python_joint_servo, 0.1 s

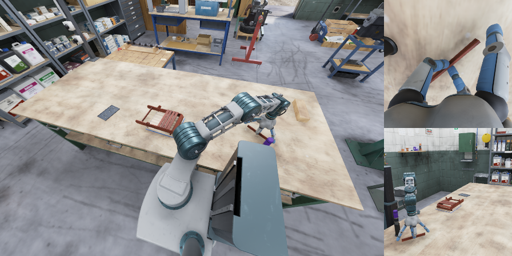R joints 98 41 66 50 0 64 -15, -358 -511 46, 0 0 -100, -56 -83 0, 1, tips 0 -9 158, 107 0 151, 0 11 158, -107 0 150. Torso joints 577. Base. Head -75 54. Camera -41 92 779, 15 -57 -81, -97 -26 0
arm.servo_j([1.710, 0.711, 1.153, 0.875, 0.000, 1.116, -0.262])
arm.gripper.move(0.001)
arm.move_thumb(0.000, -0.009, 0.158)
arm.move_index(0.107, 0.000, 0.151)
arm.move_middle(0.000, 0.011, 0.158)
arm.move_ring(-0.107, 0.000, 0.150)
torso.move(0.577)
base.move(0.000, 0.000, 0.000)
head.move(-1.310, 0.942)

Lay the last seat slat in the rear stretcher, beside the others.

arm.servo_j([1.710, 0.711, 1.143, 0.876, 0.002, 1.126, -0.262])
arm.gripper.move(0.000)
arm.move_thumb(0.000, -0.003, 0.156)
arm.move_middle(0.000, 0.002, 0.154)
arm.move_ring(-0.108, 0.000, 0.150)
base.move(0.000, 0.000, 0.001)
